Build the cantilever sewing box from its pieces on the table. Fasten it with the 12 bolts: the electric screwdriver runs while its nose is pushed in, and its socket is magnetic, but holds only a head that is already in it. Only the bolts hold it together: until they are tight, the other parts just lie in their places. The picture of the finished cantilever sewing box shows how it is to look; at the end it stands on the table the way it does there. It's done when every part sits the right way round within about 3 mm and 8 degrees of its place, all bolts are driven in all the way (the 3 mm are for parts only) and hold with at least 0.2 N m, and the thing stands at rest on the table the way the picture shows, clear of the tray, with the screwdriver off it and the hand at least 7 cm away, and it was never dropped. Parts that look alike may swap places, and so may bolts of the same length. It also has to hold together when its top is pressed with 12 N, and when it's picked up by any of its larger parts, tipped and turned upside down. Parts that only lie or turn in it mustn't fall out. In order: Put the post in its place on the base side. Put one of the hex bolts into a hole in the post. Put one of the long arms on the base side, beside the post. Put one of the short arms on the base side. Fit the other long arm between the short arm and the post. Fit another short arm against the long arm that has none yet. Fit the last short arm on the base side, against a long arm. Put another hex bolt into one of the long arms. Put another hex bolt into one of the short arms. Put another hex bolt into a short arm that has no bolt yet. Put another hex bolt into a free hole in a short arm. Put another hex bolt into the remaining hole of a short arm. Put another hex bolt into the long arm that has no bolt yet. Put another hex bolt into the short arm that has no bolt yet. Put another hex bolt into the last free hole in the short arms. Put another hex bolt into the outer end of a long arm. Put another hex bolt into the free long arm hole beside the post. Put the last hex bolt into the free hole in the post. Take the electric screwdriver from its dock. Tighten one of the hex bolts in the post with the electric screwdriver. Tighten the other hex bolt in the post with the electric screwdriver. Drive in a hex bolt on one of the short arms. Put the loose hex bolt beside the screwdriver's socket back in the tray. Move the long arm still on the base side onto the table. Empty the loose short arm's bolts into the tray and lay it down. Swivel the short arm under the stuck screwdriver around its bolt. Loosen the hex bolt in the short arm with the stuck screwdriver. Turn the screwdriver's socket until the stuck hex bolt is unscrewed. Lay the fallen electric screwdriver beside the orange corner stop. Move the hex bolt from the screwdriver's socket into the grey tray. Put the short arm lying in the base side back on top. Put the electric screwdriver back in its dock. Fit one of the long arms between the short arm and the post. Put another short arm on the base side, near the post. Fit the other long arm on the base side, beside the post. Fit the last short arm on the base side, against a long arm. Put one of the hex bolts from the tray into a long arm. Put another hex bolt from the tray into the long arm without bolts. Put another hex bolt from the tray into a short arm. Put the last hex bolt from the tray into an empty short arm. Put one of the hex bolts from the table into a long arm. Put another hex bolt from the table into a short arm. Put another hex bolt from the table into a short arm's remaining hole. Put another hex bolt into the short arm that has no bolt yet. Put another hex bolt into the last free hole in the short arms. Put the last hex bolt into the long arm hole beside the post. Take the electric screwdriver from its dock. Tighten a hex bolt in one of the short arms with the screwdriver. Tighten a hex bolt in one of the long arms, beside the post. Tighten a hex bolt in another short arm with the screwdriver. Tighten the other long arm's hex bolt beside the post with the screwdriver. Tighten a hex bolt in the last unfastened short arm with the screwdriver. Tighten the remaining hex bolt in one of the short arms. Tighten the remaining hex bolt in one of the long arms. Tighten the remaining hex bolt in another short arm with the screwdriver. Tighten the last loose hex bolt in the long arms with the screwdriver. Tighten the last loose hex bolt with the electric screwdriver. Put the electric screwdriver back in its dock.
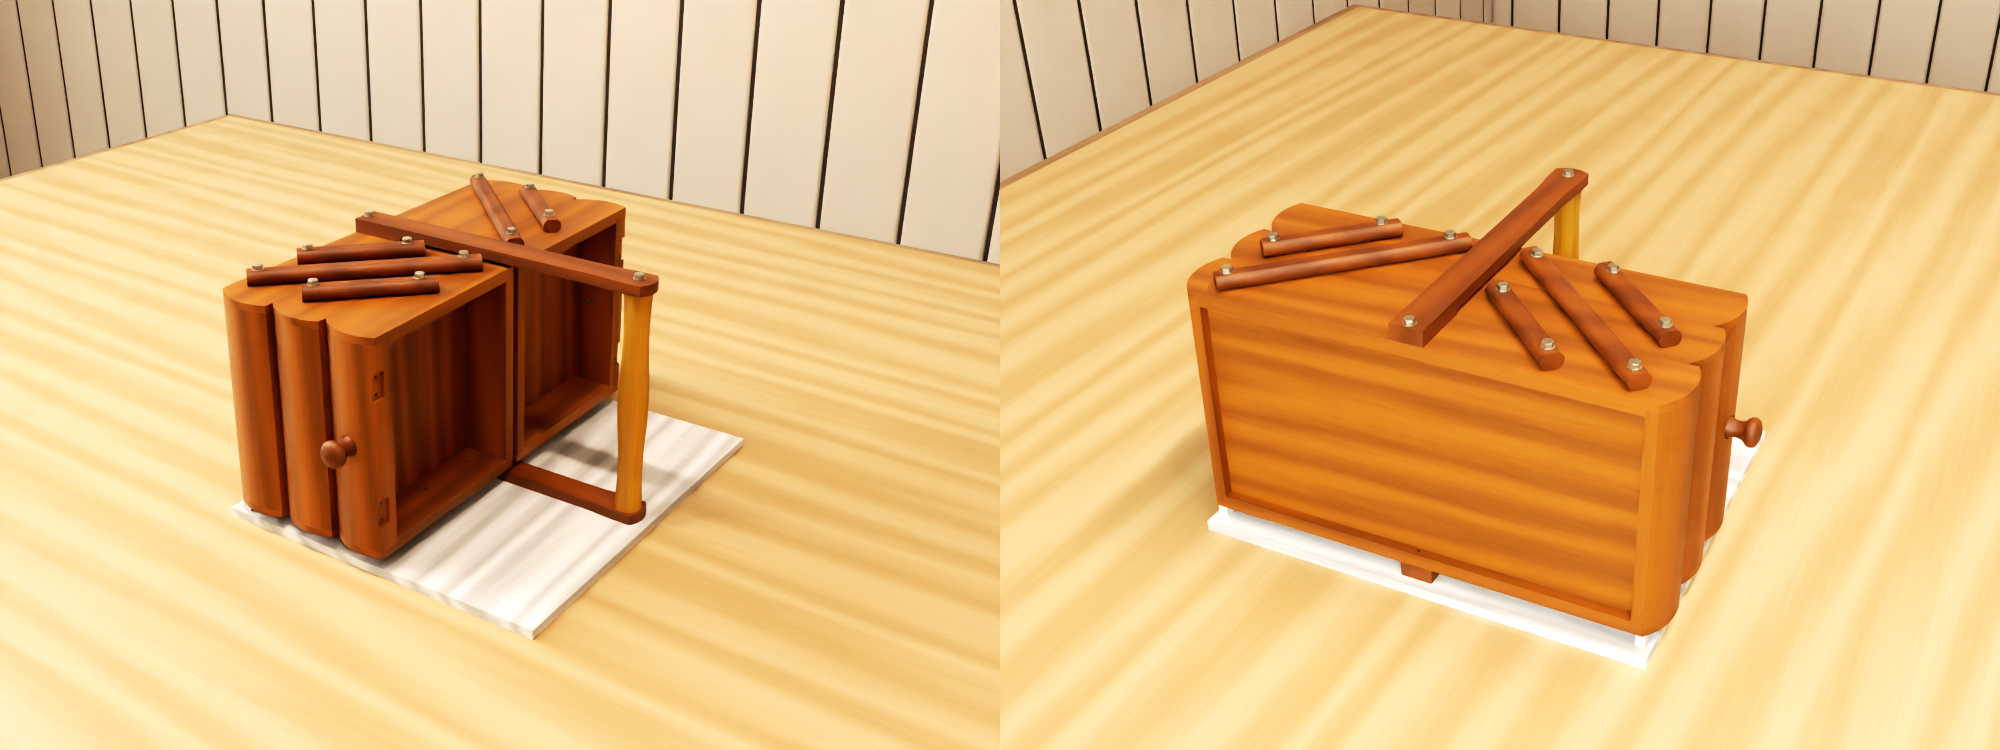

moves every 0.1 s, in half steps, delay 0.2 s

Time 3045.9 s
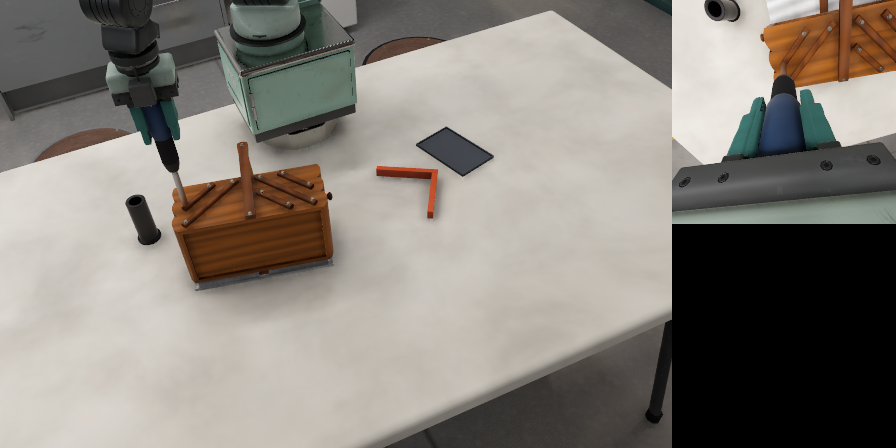C544 R418652462500600500598500518034e443553529

R500508500
hold
hold
hold
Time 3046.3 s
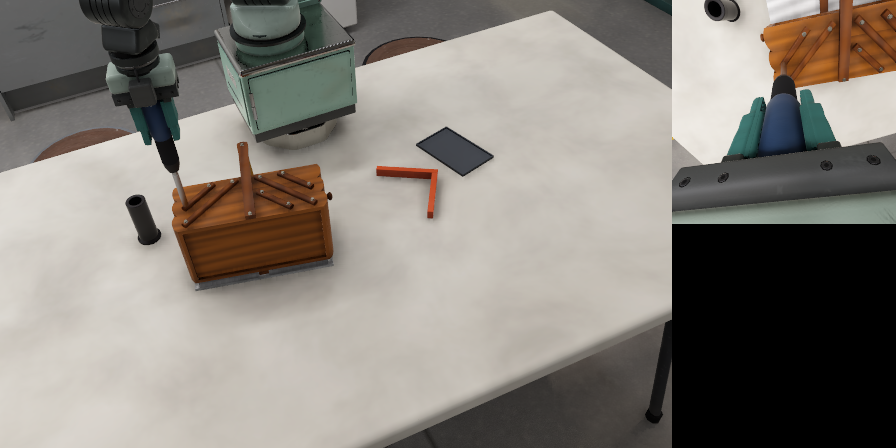C544 R418652462500600500598500518034e442553528

hold
R500508500
hold
hold
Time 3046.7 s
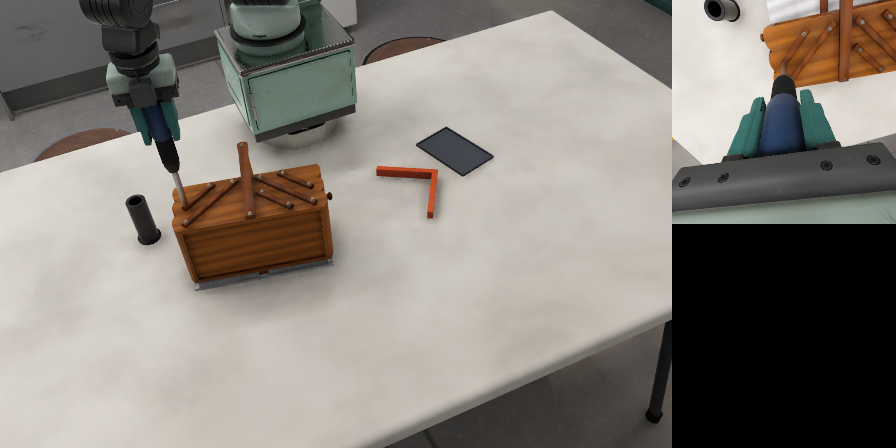C544 R418652462500600500598500518034e442553528

hold
hold
hold
hold
